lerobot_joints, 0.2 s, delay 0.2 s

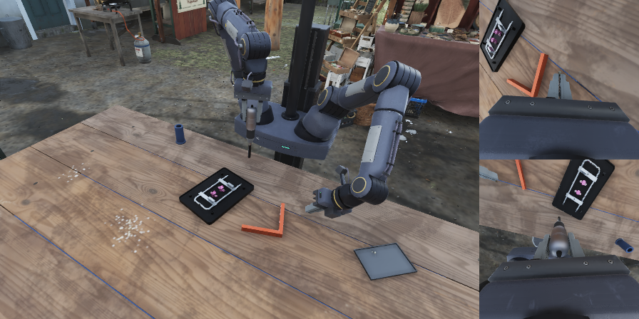R joints -26 30 17 82 -23 84 29, 421 -2 1050, 0 0 -100, 33 -95 0, 34. L joints 22 44 0 81 13 67 -1, 492 263 819, -11 -58 -81, -47 75 -47, 2. Torso joints 454. Base. Camera 1104 316 1474, -69 -36 -63, -48 88 2
{"right_j1.pos": -26.4, "right_j2.pos": 29.5, "right_j3.pos": 16.8, "right_j4.pos": 82.4, "right_j5.pos": -22.9, "right_j6.pos": 83.8, "right_j7.pos": 28.5, "right_grip.pos": 31, "left_j1.pos": 21.8, "left_j2.pos": 44.3, "left_j3.pos": 0.4, "left_j4.pos": 81.3, "left_j5.pos": 12.5, "left_j6.pos": 67.0, "left_j7.pos": -0.5, "left_grip.pos": 1, "t1.pos": 454.4, "forward.pos": 0.0, "left.pos": 0.0, "turn_left.pos": 0.0}

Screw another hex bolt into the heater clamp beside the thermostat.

{"right_j1.pos": -26.4, "right_j2.pos": 29.5, "right_j3.pos": 16.8, "right_j4.pos": 82.2, "right_j5.pos": -22.9, "right_j6.pos": 83.9, "right_j7.pos": 28.5, "right_grip.pos": 0, "left_j1.pos": 19.4, "left_j2.pos": 45.9, "left_j3.pos": 3.1, "left_j4.pos": 90.8, "left_j5.pos": 26.3, "left_j6.pos": 64.6, "left_j7.pos": 15.2, "left_grip.pos": 0, "t1.pos": 454.5, "forward.pos": 0.0, "left.pos": 0.2, "turn_left.pos": 0.0}
